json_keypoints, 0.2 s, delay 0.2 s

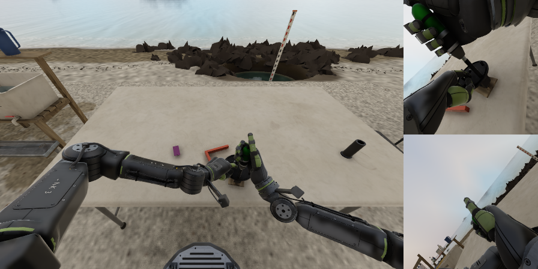R 398 -93 222, 31 93 19, 91 -35 21, 0, tips 69 94 79, 22 47 83, 6 37 72, -11 36 72, -28 43 74. L 401 -94 45, 19 -20 -96, -68 68 -28, 0, tips 33 -78 95, 29 -110 121, 5 -40 64, -9 -38 59, -22 -37 55. Base. Head 0 45. Camera 101 -1 592, 71 0 -71, 0 -100 0
{"right": {"points": [360.4, -204.7, 198.8, 388.9, -89.6, 219.6, 407.2, -96.6, 223.9], "thumb": [69.2, 93.5, 79.5], "index": [21.9, 47.5, 82.8], "middle": [5.6, 37.1, 72.3], "ring": [-11.0, 36.3, 71.8], "little": [-27.9, 43.1, 73.9]}, "left": {"points": [377.5, -69.6, 159.8, 393.7, -87.0, 41.8, 407.3, -100.5, 47.3], "thumb": [33.0, -77.7, 94.7], "index": [28.8, -110.2, 121.0], "middle": [5.4, -40.4, 64.1], "ring": [-9.5, -38.0, 58.6], "little": [-21.8, -37.1, 54.6]}, "base": [0.0, 0.0, 0.000], "head": [0.001, 0.786]}

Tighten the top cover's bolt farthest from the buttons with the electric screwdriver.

{"right": {"points": [360.9, -204.7, 195.8, 389.5, -89.7, 217.4, 407.7, -96.8, 221.7], "thumb": [63.8, 95.9, 79.8], "index": [21.8, 46.6, 80.9], "middle": [5.5, 38.3, 69.6], "ring": [-11.1, 37.5, 68.6], "little": [-27.9, 43.1, 72.4]}, "left": {"points": [377.8, -69.9, 154.3, 392.1, -84.9, 35.6, 405.8, -98.6, 40.7], "thumb": [33.1, -77.9, 93.8], "index": [27.9, -96.2, 124.6], "middle": [5.3, -40.2, 64.5], "ring": [-9.6, -38.4, 59.1], "little": [-21.7, -37.1, 54.5]}, "base": [0.0, -0.1, 0.000]}
